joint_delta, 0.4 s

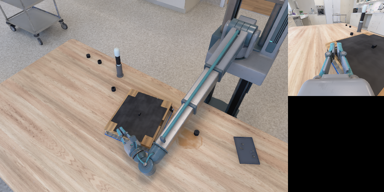R joints 2 74 208 216 -85 -105 -74, 829 -249 92, -31 -95 -1, -95 31 2, 6. Torso joints 605. Base. Camera 1217 200 1032, -52 -40 -76, -59 81 -2

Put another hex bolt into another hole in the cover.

R500496501501501500504494 B500500500
